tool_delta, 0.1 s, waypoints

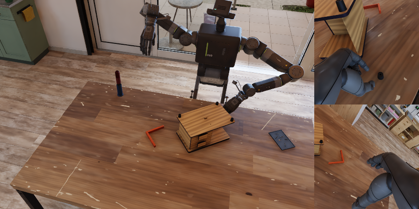R -46 819 1369, 0 100 0, -27 0 -96, 96, tips 15 -12 123, 21 106 124, 4 106 125, -13 107 122, -28 104 102. L 455 1259 1284, -30 90 30, 71 0 71, 15, tips 15 -26 124, 15 -68 125, 6 -43 74, -10 -40 66, -22 -39 60. Base. Camera 2065, -1 69 73, 100 1 0

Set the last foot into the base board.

R500500500501500500500t500500500 L516500540500499500500t500500500i500500500m500500500r500500500l500500500 B501501500
